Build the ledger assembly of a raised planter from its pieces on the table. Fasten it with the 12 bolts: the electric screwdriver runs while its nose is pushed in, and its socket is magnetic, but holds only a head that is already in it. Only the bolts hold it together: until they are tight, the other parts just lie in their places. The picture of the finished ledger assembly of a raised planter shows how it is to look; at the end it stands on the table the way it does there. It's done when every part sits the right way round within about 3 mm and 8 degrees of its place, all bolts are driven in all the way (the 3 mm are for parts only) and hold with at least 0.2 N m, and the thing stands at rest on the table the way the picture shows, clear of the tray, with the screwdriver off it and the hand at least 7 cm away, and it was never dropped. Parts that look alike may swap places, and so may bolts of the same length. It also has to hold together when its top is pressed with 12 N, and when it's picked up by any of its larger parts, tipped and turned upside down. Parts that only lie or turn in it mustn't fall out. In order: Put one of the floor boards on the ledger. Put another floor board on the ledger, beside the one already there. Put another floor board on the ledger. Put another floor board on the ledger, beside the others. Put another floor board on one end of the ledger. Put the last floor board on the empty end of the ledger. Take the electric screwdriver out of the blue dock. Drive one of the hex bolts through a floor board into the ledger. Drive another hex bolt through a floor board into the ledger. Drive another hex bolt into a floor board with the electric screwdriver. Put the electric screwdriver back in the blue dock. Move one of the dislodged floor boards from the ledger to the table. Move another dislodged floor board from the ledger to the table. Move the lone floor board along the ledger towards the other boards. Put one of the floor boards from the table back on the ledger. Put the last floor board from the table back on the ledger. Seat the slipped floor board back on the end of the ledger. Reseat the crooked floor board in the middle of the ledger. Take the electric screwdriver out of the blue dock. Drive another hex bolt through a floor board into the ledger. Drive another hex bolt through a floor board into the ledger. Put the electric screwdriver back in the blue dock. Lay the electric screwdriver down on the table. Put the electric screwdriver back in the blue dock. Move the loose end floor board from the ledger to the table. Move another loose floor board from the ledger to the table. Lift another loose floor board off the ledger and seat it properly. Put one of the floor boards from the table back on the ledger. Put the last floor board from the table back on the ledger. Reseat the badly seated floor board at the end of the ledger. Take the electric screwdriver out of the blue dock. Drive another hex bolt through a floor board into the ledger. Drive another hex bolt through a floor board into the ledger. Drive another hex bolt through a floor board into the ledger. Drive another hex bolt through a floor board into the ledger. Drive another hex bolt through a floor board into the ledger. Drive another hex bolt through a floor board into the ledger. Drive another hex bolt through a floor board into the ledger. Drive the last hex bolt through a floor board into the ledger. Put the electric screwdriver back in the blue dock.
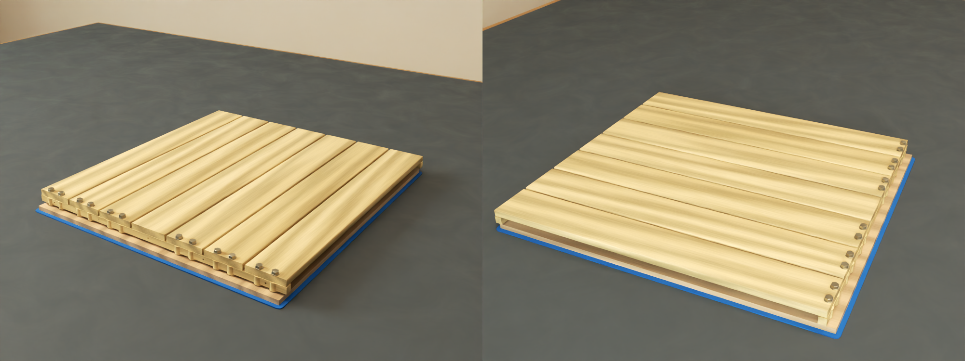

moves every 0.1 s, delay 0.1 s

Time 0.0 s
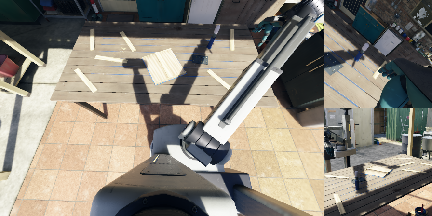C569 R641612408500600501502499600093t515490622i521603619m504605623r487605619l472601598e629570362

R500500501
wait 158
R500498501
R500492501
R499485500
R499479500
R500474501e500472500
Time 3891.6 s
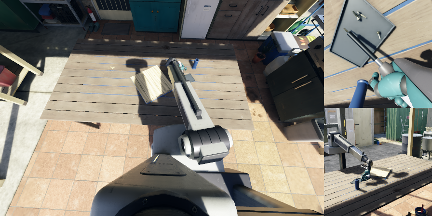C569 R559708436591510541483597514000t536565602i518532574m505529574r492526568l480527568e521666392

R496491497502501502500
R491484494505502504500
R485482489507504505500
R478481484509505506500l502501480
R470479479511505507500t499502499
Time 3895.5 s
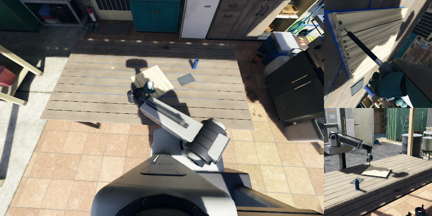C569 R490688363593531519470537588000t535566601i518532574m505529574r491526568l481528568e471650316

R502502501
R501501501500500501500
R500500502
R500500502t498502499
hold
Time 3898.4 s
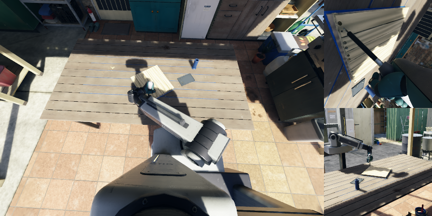C569 R490689363593532519470537588000t535565602i518532574m505529574r492526568l481528568e471650317

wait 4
Rr500501488
hold
hold
R503500500
R506500499
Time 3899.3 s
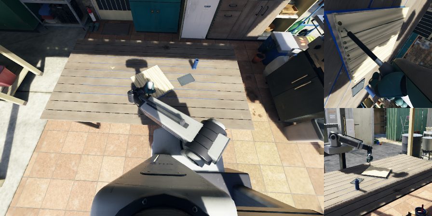C569 R490689363593532519470537588000t535565602i518532574m505529574r492526568l481528568e471650317

R506500500t498502499
R504501501
hold
R501501501
hold
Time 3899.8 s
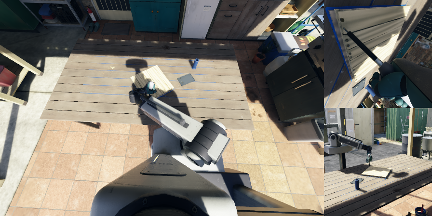C569 R492690363593532518470537588000t535565602i518532574m505529574r492526568l481528568e473651317

Rt499502499
R502500502
hold
R502500502r500501489
R502500502
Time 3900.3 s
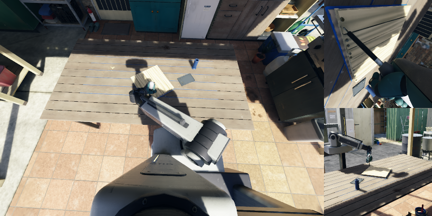C569 R492690363593532518470537588000t535565602i518532574m505529574r492526568l481528568e473651317

R498496498503500498500
R493492493509500493500
R490490489512500490500
R490491487513501490500
R490493486512501491500
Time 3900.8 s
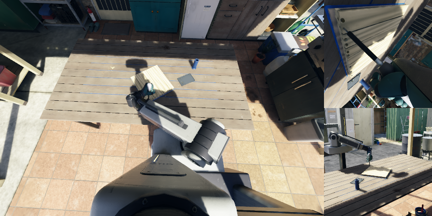C569 R488686358596515522474525593000t535565602i518532574m505529574r492526568l481528568e467656311

R490495487511500491500
R493497492507500494500
R497499497503501498500r499501489
R501500500
R501501501t499503499
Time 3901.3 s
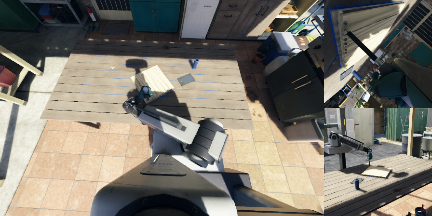C569 R485684355597506523476518595000t535565602i518532574m505529574r491526568l481528568e463661306

hold
hold
hold
hold
Rt499503498
hold
hold
Rr500501489
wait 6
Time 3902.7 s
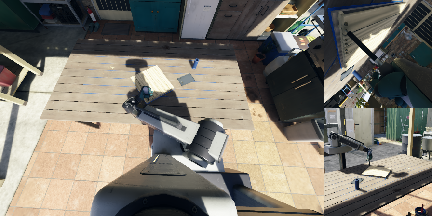C569 R485685355597506523476518595000t535565602i518532574m505529574r492526568l481528568e463662306

Rt499502498l501500480
hold
hold
hold
hold
Rl502501480
hold
hold
hold
hold
hold
Rt499502500
hold
hold
hold
hold
hold
hold
Rt498503498
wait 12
R501500501
R501501501
Rt499502498
R501501500
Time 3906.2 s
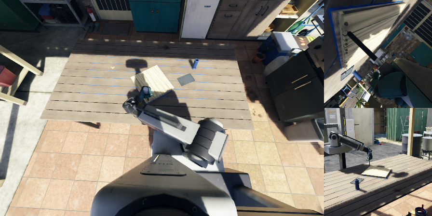C569 R485685355597506523476518595000t535565602i518532574m505529574r492526568l481528568e463662306

R501501500
R501501501
R502502502
R503503502l501500480
hold
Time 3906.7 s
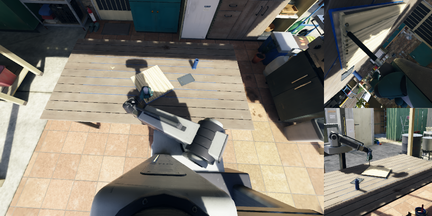C569 R486686355597506523476518595000t535566601i518532574m505529574r492526568l480527568e463662307

R502503501500500499500t499502500
hold
R501503501l502501480
hold
hold
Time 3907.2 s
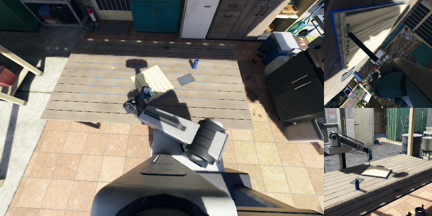C569 R486686355597507523476518595000t535565602i518532574m505529574r492526568l480527568e463663307

hold
hold
Rt499503498
hold
hold
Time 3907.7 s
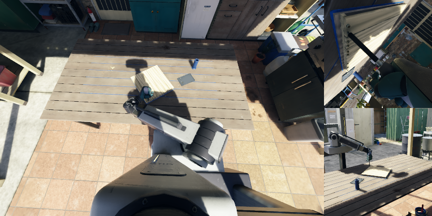C569 R486686355597507523476518595000t535565602i518532574m505529574r492526568l480527568e463662307

hold
R501502501
hold
R501503501
hold
